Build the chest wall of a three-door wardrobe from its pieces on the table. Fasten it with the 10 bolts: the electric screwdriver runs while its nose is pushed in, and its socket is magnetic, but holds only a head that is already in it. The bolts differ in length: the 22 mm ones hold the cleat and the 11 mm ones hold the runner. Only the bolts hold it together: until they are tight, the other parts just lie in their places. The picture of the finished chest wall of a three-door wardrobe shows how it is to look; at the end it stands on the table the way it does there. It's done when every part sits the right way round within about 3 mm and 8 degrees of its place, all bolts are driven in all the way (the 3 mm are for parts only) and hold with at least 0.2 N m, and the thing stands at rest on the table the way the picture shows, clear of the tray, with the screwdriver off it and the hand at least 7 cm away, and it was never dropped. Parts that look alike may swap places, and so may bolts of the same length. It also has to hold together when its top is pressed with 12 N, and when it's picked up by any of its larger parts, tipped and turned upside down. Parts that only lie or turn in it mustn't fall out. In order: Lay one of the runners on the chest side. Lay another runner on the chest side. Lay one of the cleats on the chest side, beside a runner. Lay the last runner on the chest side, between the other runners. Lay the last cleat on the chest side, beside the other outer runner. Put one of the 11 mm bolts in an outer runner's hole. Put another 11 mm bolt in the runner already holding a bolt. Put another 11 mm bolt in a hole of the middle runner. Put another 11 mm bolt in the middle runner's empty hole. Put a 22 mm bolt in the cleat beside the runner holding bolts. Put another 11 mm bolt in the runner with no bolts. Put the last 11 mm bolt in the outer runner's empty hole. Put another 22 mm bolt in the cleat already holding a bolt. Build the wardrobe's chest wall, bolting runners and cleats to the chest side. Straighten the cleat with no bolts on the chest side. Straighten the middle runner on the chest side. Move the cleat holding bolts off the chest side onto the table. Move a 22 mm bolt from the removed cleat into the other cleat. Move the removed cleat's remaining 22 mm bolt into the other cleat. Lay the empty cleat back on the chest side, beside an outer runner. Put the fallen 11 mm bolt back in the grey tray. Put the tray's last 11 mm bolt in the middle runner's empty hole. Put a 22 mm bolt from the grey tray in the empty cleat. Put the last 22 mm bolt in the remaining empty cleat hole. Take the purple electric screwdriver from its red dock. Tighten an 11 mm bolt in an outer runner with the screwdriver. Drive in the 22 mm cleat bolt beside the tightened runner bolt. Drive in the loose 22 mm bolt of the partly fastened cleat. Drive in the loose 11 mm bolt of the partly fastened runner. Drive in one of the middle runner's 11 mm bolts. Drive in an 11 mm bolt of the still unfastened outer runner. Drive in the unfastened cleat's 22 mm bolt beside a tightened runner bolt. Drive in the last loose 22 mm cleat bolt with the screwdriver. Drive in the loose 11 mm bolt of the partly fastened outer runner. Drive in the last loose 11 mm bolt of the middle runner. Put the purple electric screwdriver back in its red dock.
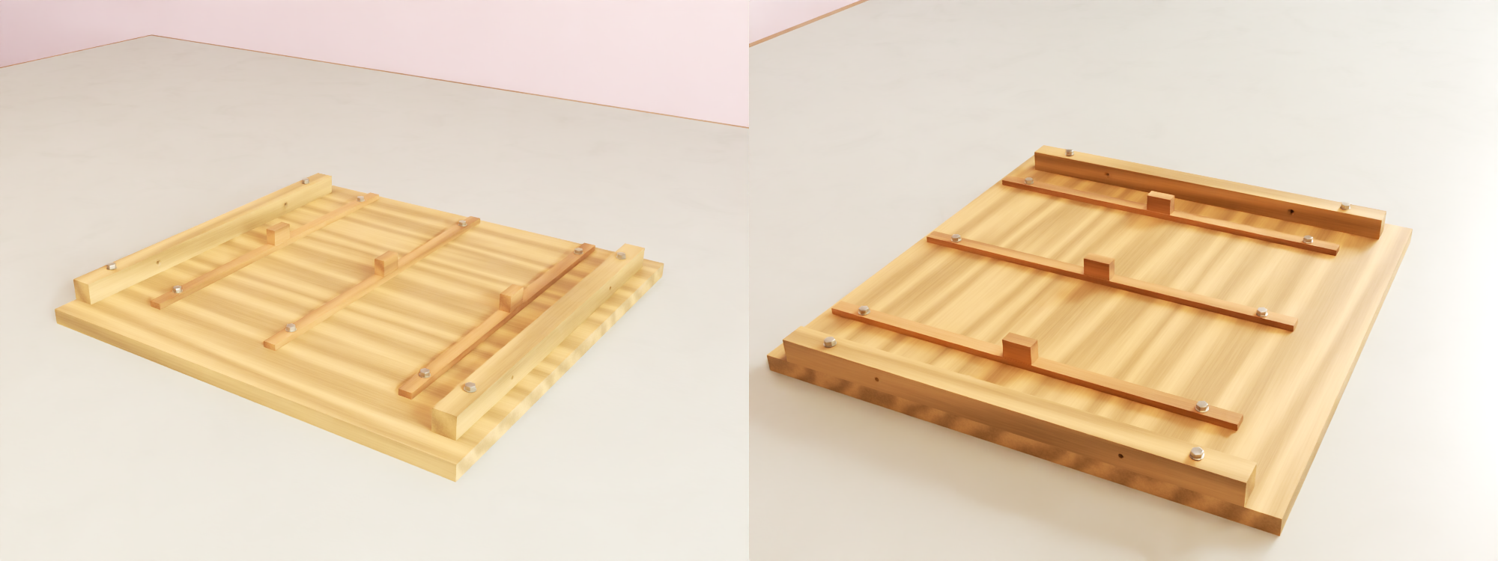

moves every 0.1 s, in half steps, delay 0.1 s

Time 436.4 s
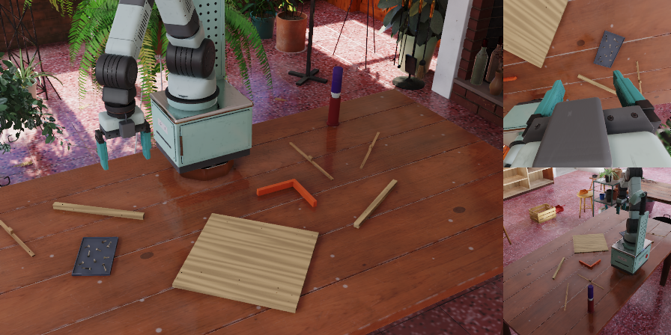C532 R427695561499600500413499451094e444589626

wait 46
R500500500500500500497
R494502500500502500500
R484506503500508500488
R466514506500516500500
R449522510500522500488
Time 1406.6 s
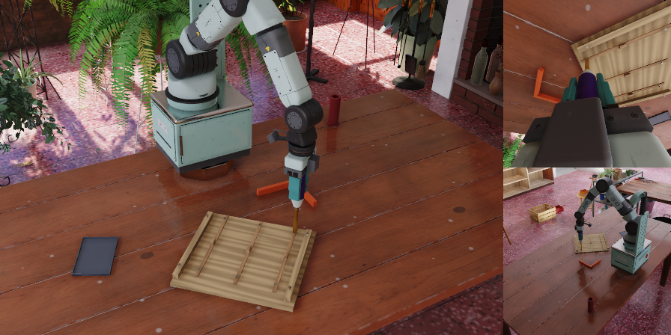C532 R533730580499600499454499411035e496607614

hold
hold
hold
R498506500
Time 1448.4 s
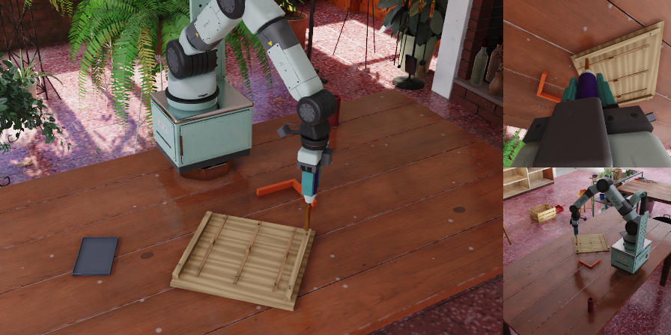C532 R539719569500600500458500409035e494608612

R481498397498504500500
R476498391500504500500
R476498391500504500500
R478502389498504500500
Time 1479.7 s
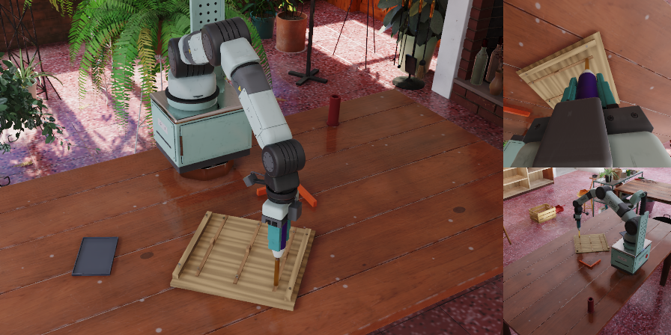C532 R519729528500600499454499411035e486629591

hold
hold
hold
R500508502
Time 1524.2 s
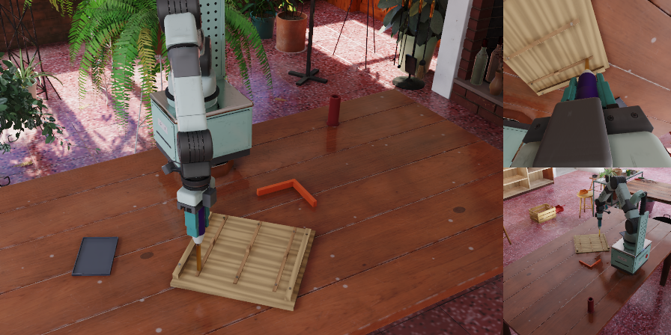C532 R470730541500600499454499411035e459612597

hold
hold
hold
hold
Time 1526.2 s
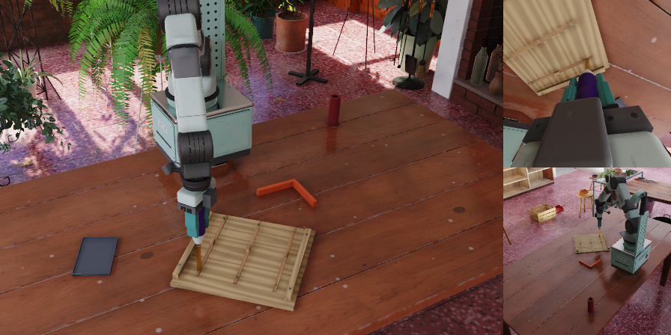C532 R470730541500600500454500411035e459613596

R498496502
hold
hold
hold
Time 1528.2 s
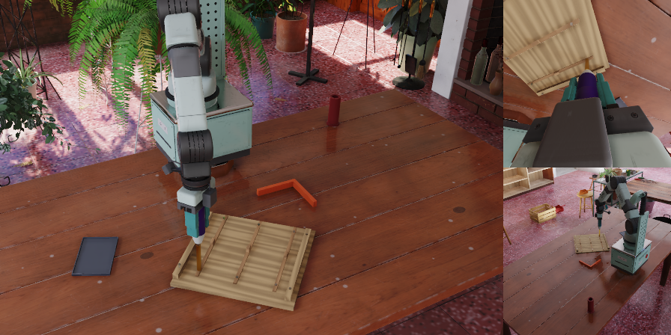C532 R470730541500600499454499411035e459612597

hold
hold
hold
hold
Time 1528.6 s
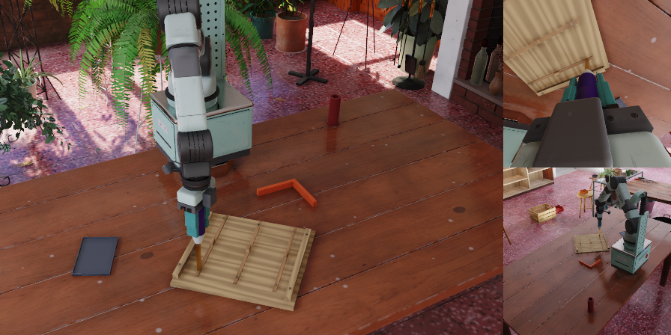C532 R470730541500600499454499411035e459612597

R500504502
R500498502
R500496502
R500500502502498500500
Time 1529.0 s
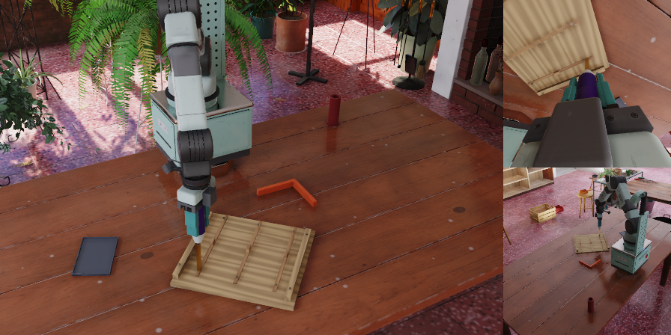C532 R470729541500600499454499411035e459612597

R500504502502496500500
R500504500502494500500
hold
hold
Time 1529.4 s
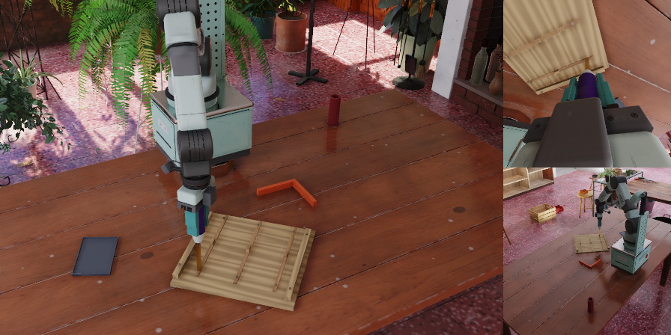C532 R470729541500600499457499410035e458612597

hold
hold
R500502502
hold
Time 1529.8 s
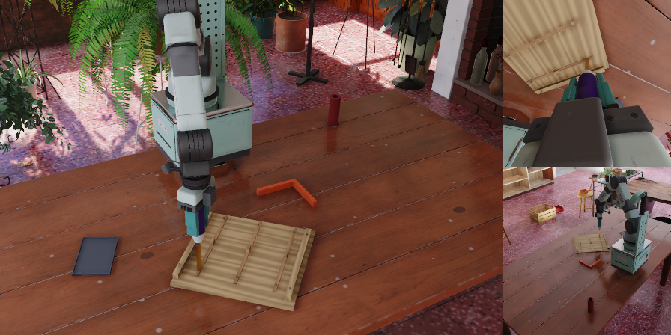C532 R470729541500600499457499410035e458612597

hold
hold
R500488502500498502500
R500470500500496502500
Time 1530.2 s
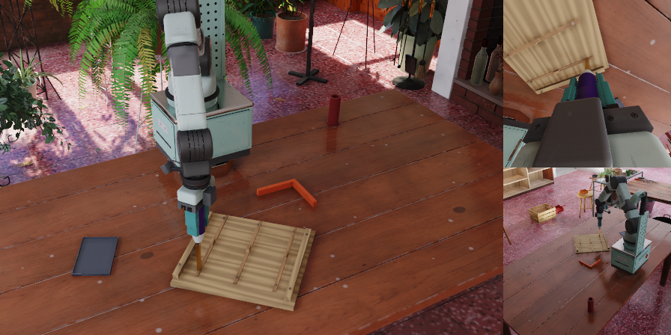C532 R470729541500600499457499410035e458612597

R500468498
R500482498
hold
hold
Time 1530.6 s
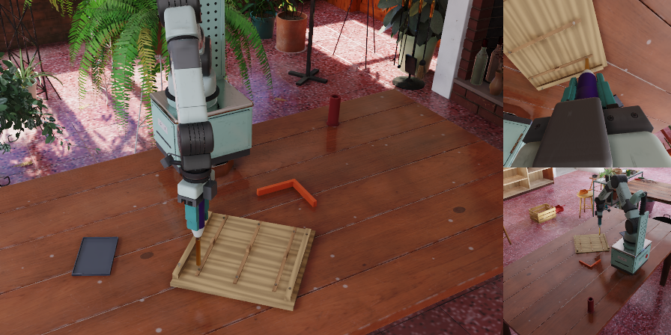C532 R470725541499600499459499409035e458610599

hold
hold
hold
hold
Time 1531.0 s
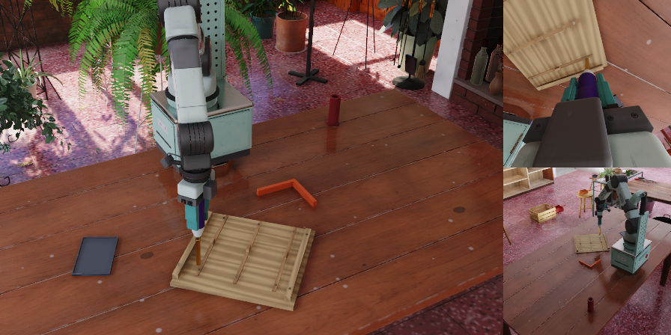C532 R470725541499600499459499409035e458609599

hold
hold
hold
hold
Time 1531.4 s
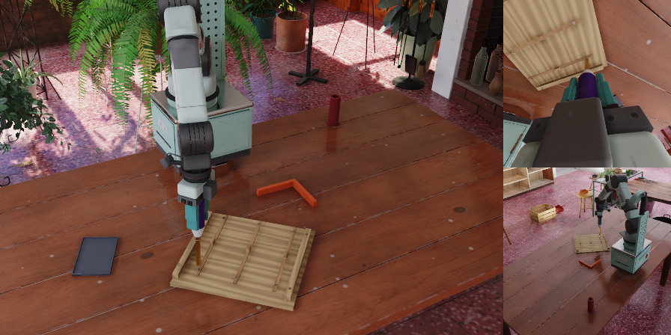C532 R470725541499600499459499409035e458609599

hold
hold
hold
hold
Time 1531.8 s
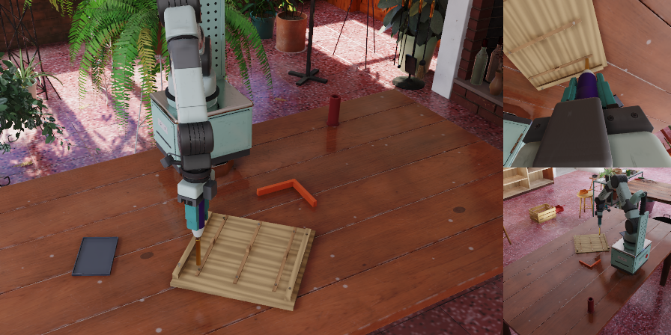C532 R470725541499600499459499409035e458609599

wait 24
R498490500
R496480498
R482470495500504498500
R465468490500508498500
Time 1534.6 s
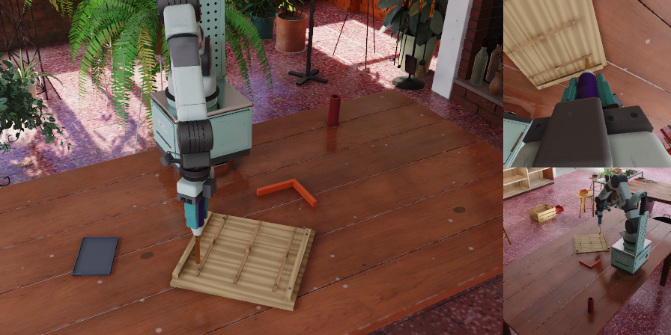C532 R470723541499600499459499409035e458609600

R461478491500508500500
R469494490
R481502493500502500500
hold
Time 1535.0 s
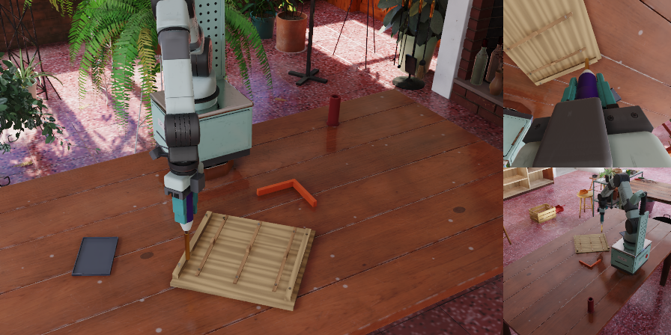C532 R463719539500600499454499411035e454607601

hold
hold
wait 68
R496500502
R488504505
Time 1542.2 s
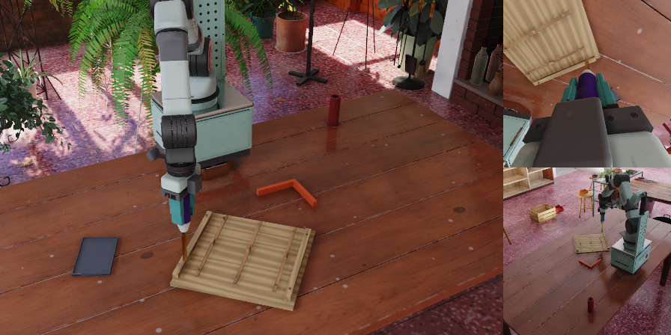C532 R462719539500600499454499411035e454608601

R480510507
R481514509
R485514509
hold
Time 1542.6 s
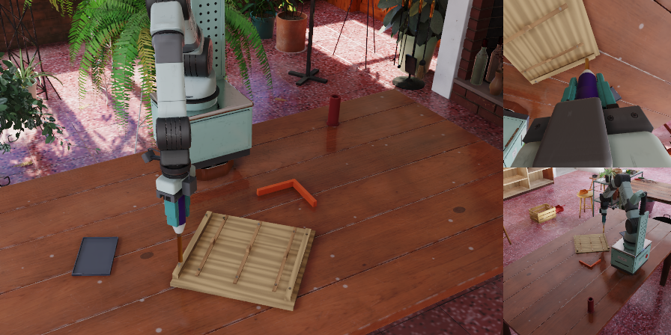C532 R459722540500600499454499411035e452608601

hold
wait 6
R498498500
hold
hold
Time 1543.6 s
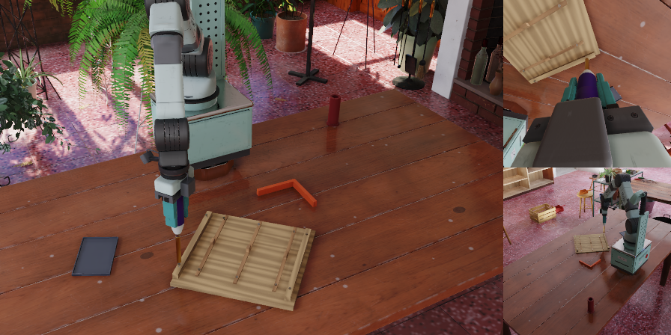C532 R458722541500600499454499411035e452608600

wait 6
R500502500
R500506500
R500508500
R500508500
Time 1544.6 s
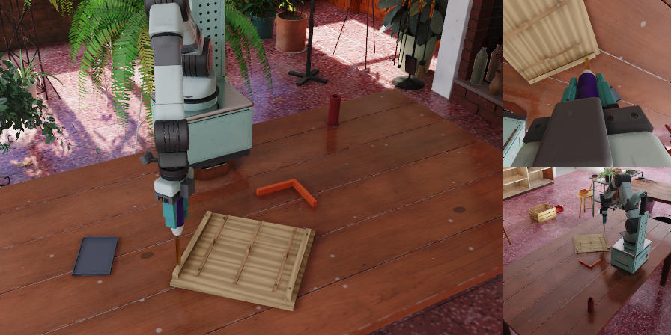C532 R458724541500600499454499411035e452608600

R500510500
R500512502
hold
hold
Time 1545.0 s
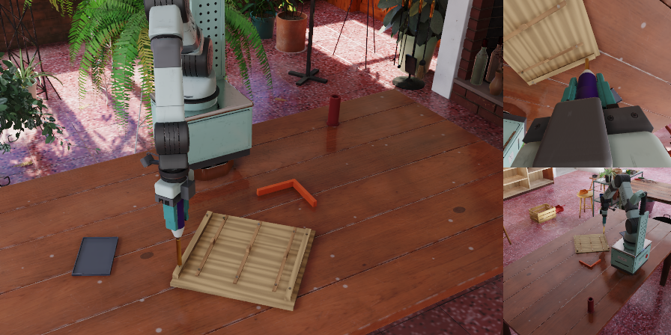C532 R458725540500600499454499411035e452609600

R500504502
R500506502
hold
R502508502
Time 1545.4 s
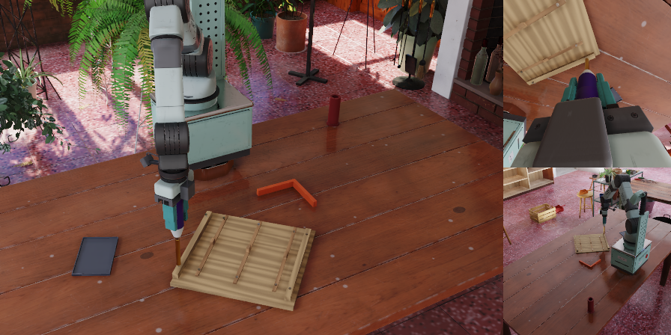C532 R458725541500600499454499411035e452609599

hold
hold
R500508502
hold
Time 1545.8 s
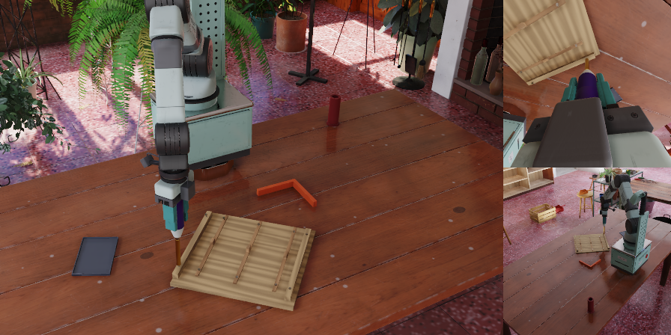C532 R458725541500600499454499411035e452609599

hold
hold
hold
hold
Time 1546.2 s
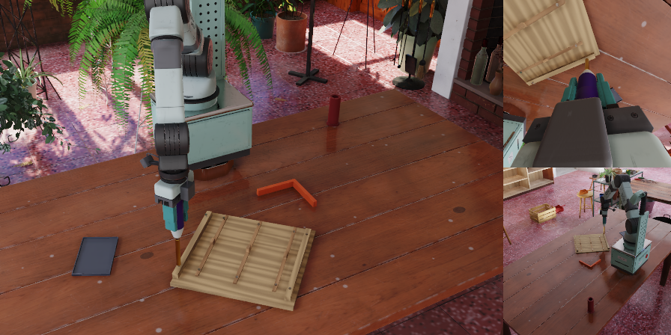C532 R458725541500600498454499411035e452609599

hold
hold
hold
R500508502502500500500
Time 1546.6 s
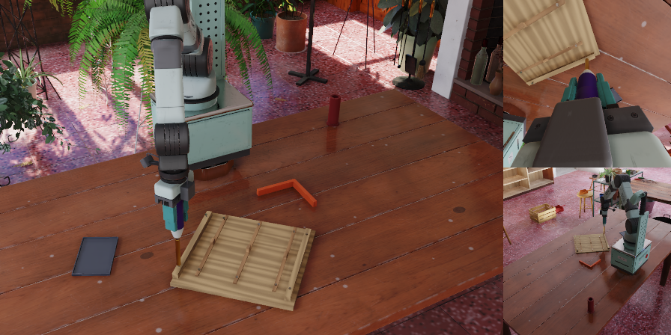C532 R458725541500600498454499411035e452609599

hold
R500506504
hold
R502508502
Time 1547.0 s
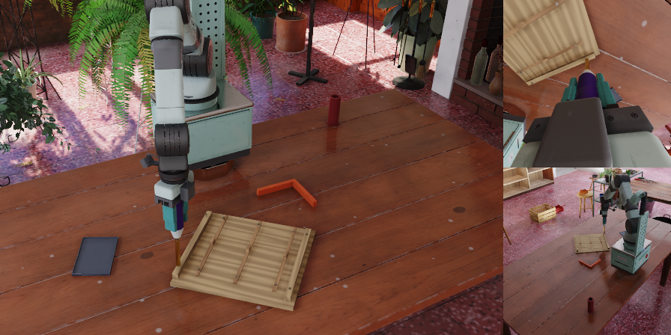C532 R458725541500600499454499411035e452610599

hold
hold
hold
R500508502
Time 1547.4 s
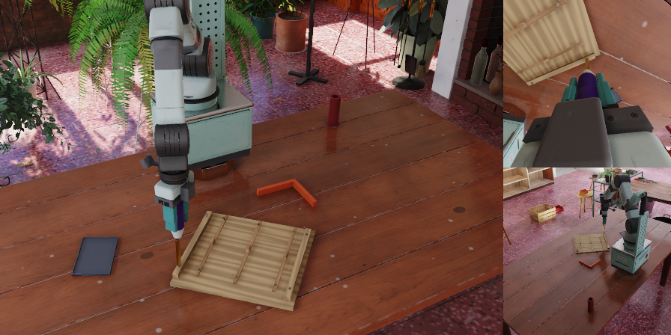C532 R458726540500600499454499411035e452610599

hold
hold
R500508502
hold
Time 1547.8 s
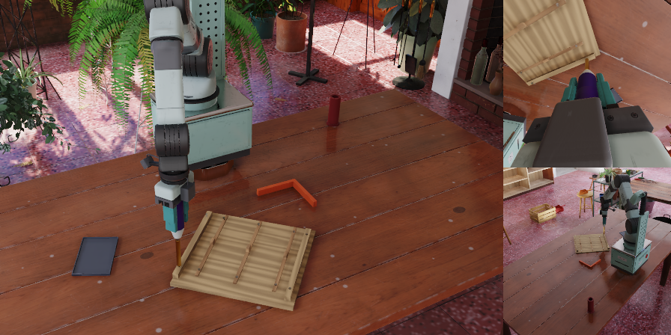C532 R458726540500600499454499411035e452610599

hold
R500508502
hold
hold
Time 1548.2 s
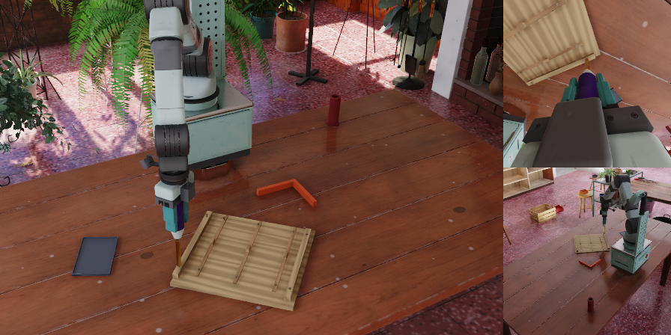C532 R458726540500600499454499411035e452610599

R500508502
hold
R500508502
hold
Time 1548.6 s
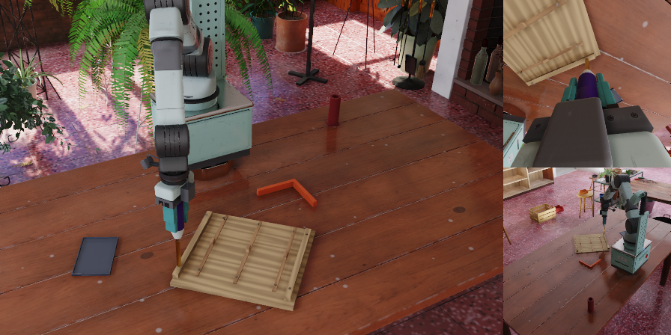C532 R458726540500600499454499411035e452610599

R500508502
hold
R500508502
hold
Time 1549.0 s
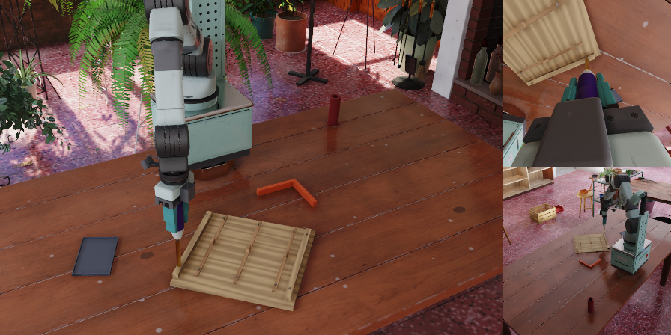C532 R458726540500600499454499411035e452610599

R500508502
hold
R500508502
hold
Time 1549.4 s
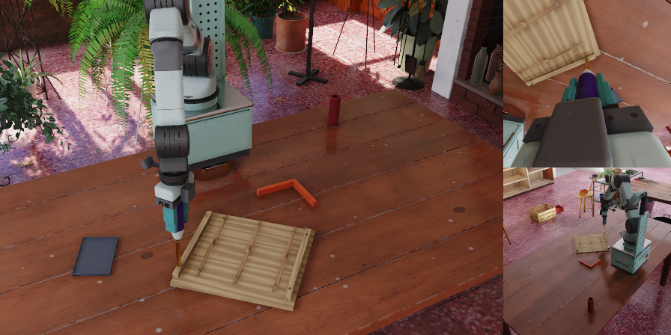C532 R458726540500600499454499411035e452610599

hold
hold
hold
hold
